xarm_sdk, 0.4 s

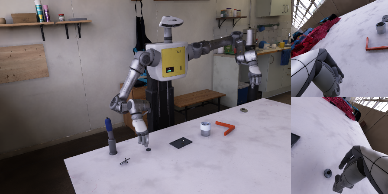R 533 -497 798, 0 -1 -100, 98 -21 0, 9, tips 17 33 122, 18 69 123, 6 47 80, -11 44 71. L 544 370 981, 0 0 -100, -87 50 0, 0, tips 23 -48 87, 19 -51 134, 6 -47 80, -11 -43 71. Base. Camera 1555 -982 1427, -85 43 -29, 47 88 -7
right.set_servo_cartesian([533.4, -497.1, 797.9, 179.9, 0.4, 77.8])
right.set_gripper_position(71)
right.move_thumb(16.8, 33.1, 121.9)
right.move_index(18.1, 68.6, 123.4)
right.move_middle(6.5, 47.2, 80.3)
right.move_ring(-11.0, 43.8, 71.1)
left.set_servo_cartesian([543.8, 370.3, 981.1, -180.0, 0.0, -119.8])
left.set_gripper_position(0)
left.move_thumb(22.6, -48.0, 86.7)
left.move_index(19.0, -51.5, 134.5)
left.move_middle(6.2, -46.9, 80.2)
left.move_ring(-10.7, -43.4, 71.1)
base.move(0.0, 0.0, 0.0)

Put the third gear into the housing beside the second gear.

right.set_servo_cartesian([536.5, -481.1, 783.3, 179.9, 0.4, 77.8])
right.set_gripper_position(69)
right.move_thumb(16.5, 33.0, 121.9)
right.move_index(17.9, 68.7, 123.4)
right.move_middle(6.2, 47.3, 79.7)
right.move_ring(-11.0, 43.8, 71.2)
left.set_servo_cartesian([543.6, 370.4, 981.1, -180.0, 0.1, -119.8])
left.move_thumb(22.4, -48.6, 87.4)
left.move_index(18.5, -51.0, 134.4)
left.move_middle(6.7, -46.6, 79.7)
left.move_ring(-10.6, -43.3, 71.1)
base.move(0.0, 0.2, 0.0)
